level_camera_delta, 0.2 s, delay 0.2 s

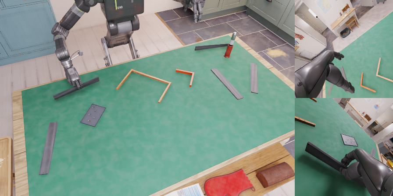R -441 1025 973, 2 100 -3, 53 -4 -85, 1, tips 16 40 123, 24 55 124, 6 56 124, -9 41 57, -21 40 51. L 232 576 1062, 0 100 0, -40 0 92, 96, tips 15 12 123, 23 -106 124, 6 -106 125, -10 -40 66, -21 -39 60. Base. Camera 1826, 0 76 65, 100 -1 0

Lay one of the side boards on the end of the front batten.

R500493500500500500499t501512496i499493497m500493497r499502499l500501499 L500500500t500500500i500500500m500500500r500500501l500500500
